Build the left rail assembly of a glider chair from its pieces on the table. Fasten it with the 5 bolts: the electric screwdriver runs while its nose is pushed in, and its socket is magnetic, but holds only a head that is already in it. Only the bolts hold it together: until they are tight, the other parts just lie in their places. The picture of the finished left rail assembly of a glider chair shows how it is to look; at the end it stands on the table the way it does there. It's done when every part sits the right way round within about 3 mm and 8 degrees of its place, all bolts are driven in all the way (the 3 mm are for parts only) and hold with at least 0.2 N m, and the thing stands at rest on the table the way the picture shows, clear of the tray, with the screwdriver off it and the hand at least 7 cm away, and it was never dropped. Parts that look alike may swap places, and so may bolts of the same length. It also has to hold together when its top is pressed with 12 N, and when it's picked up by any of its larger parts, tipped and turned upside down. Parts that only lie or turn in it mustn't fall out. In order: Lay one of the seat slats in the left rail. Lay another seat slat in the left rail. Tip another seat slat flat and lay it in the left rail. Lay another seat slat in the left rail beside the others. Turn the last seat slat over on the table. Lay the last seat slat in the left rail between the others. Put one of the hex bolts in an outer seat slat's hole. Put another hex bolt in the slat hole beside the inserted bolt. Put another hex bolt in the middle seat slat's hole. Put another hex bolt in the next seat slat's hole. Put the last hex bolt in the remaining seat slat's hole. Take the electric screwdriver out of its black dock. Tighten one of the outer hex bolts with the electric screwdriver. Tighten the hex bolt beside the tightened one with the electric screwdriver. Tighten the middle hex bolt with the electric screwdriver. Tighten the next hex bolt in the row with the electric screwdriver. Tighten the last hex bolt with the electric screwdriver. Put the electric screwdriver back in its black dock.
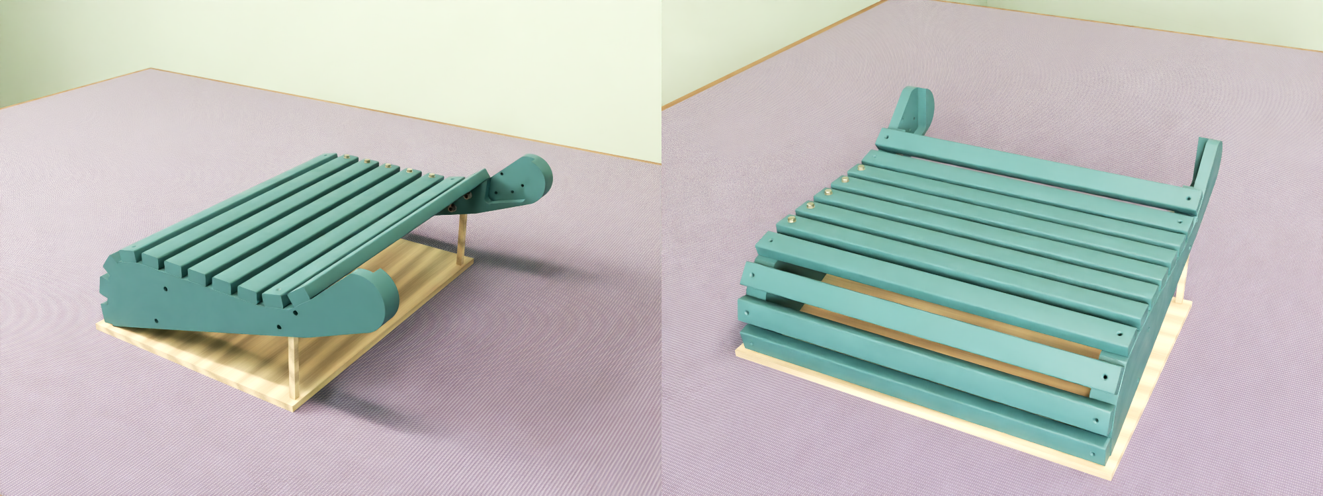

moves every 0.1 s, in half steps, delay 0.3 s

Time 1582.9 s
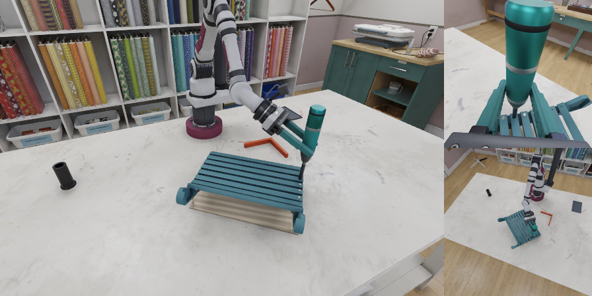C534 R562591380577547457450503413038

hold
hold
hold
R500502500
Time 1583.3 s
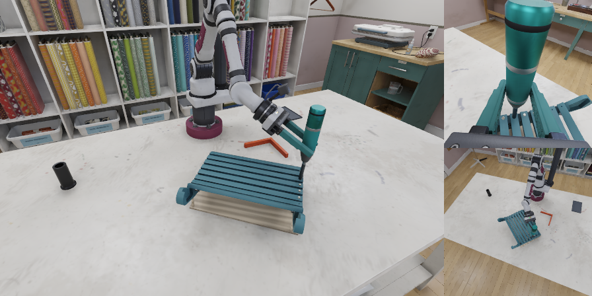C534 R562591380577547457450503413038

R500494500
R500484500
R502476504
R502472508
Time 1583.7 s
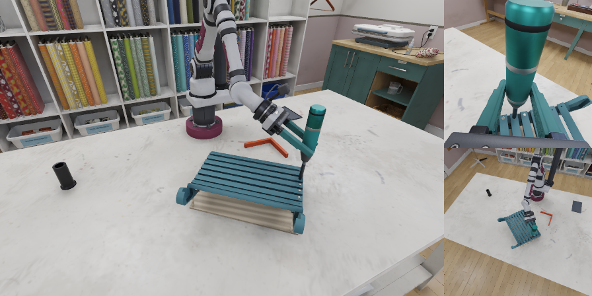C534 R562591380577547457450503413038

R504480516499500498500
R505490522
R502496517
R501498506
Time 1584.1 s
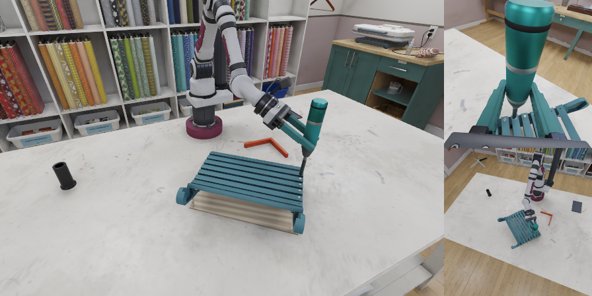C534 R562586381577547457450503413038

hold
hold
hold
hold
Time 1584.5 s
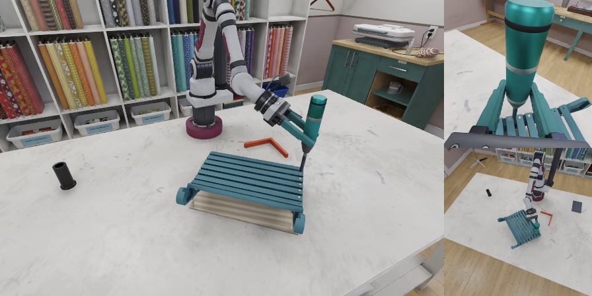C534 R562586383577547457450503413038

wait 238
R500498500500498500500
R500498500500494500500
R503496501499488498500
R503496501499482498500
R503498501500474500500
R504498503500470500500
